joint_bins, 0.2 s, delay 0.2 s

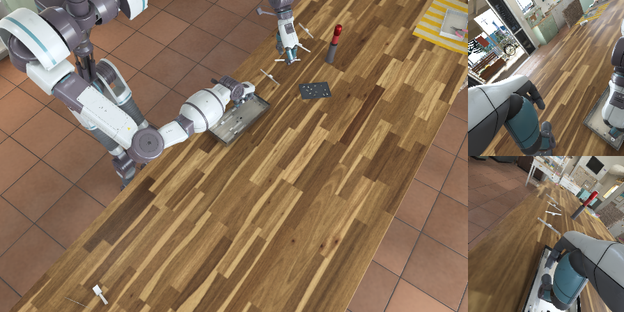R joints 72 0 -91 84 53 -50 6, 494 381 38, 0 -1 -100, 16 99 -1, 5, tips 24 39 133, 27 73 135, 9 56 79. L joints 36 87 -26 105 95 -49 -17, 603 521 282, 0 0 -100, -87 50 0, 17, tips 24 -32 134, 25 -85 135, 8 -54 93. Torso joints 527. Base. Camera 1118 -587 1469, -30 42 -86, 82 58 0

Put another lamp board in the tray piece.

127 128 128 126 128 129 127 0 128 128 128 128 128 128 128 128 128 128 128 128 128 128 128 128 38 128 128 128 128 128 128 128 128 128 128 128 128 128
